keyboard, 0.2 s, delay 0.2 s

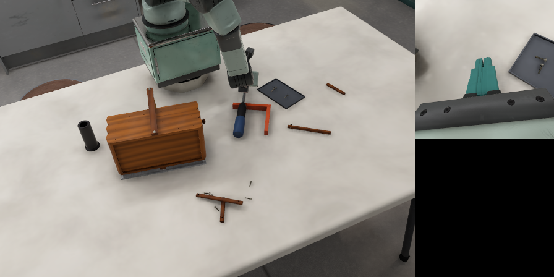R 74 881 1172, 13 66 74, 98 0 -18, 2. Camera 920, -5 70 71, 100 8 0

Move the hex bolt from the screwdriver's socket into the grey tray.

> x1
